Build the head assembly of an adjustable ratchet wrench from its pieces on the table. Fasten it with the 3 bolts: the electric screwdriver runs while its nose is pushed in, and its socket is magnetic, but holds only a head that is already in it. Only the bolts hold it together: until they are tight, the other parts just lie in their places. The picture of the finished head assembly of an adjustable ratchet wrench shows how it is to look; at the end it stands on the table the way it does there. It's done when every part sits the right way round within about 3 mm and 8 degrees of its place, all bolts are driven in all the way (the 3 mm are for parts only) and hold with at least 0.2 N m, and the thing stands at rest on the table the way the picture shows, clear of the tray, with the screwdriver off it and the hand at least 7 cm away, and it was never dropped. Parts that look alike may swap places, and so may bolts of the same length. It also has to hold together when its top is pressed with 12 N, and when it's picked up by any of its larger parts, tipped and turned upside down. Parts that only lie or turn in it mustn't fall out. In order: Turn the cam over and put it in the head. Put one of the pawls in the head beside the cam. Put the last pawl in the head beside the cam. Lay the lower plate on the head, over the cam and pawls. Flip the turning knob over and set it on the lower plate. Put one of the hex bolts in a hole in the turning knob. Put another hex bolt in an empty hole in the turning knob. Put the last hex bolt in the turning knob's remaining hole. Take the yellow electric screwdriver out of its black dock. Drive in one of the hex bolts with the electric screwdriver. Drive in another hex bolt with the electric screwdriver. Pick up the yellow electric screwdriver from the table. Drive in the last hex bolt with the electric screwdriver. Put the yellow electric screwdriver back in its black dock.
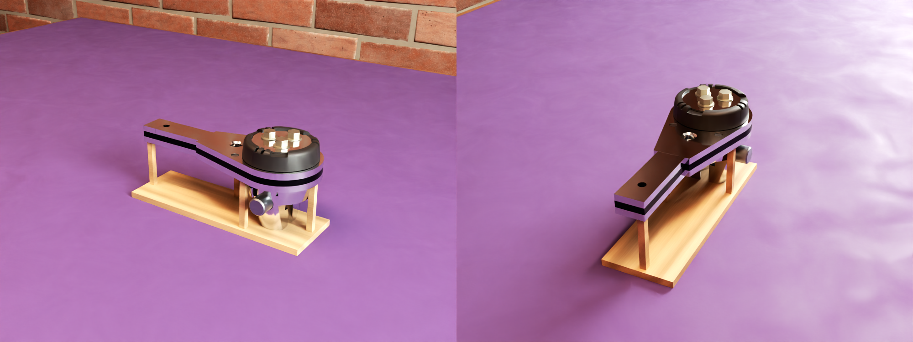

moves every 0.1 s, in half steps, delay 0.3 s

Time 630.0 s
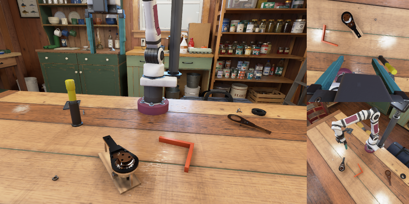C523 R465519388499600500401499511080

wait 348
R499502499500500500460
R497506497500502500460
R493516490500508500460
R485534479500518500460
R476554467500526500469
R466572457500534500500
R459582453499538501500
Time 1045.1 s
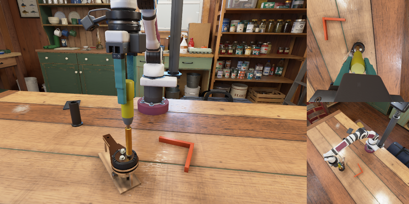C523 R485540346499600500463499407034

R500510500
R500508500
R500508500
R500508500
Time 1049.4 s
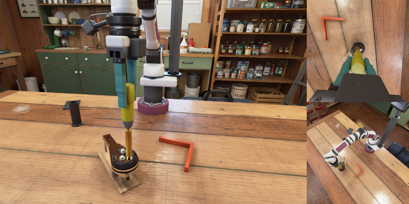C523 R485542346499600500463499407034

R482490510
R476500510
R480506508
R487508504
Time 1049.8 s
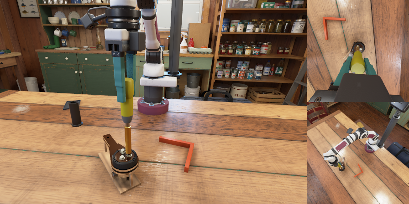C523 R484539346499600500463499407034

R490506501
hold
R494504500
hold
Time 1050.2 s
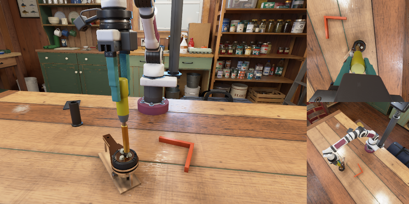C523 R481540348502600499463500407034

hold
hold
hold
hold
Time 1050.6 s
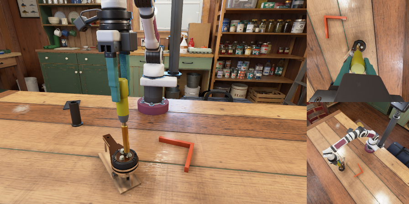C523 R481540348502600500463500407034

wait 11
R494508500
hold
R494508500
R494508500501500507500
R496510501
hold
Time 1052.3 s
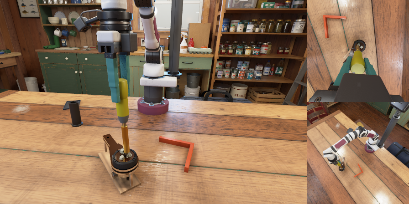C523 R481540348501600499463500407034

hold
R501510504
R500512503
hold
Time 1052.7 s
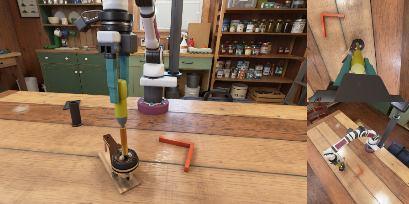C523 R480540347499600498463498407034

hold
R499510501
hold
R497512500
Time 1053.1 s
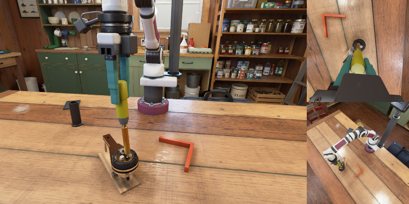C523 R481541348500600499463499407034

hold
R497512500
hold
hold
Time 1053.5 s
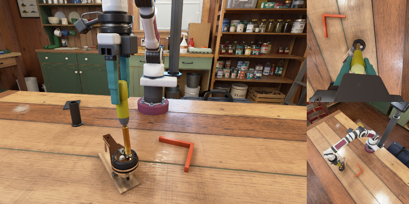C523 R481541348500600499463499407034

hold
hold
R497508503
R497510503
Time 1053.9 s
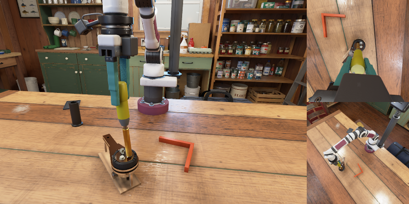C523 R481542348499600499463499407034

R497510503
R497510503
R497510503
R497510503
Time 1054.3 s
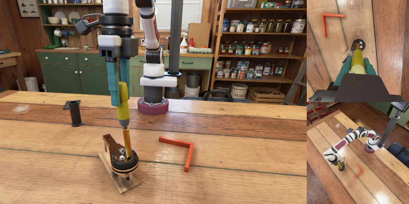C523 R481542348499600499463499407034

R497510503
hold
R497512503
hold
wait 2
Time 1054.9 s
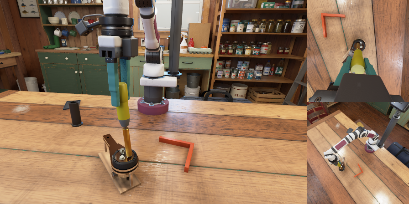C523 R481542348499600499463499407034

R497510503
hold
hold
hold
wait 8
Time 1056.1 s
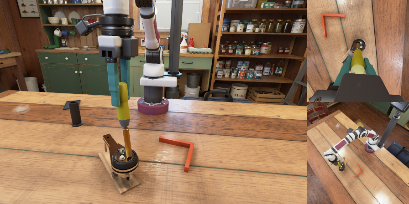C523 R481542348499600499463499407034

hold
hold
hold
R497508503
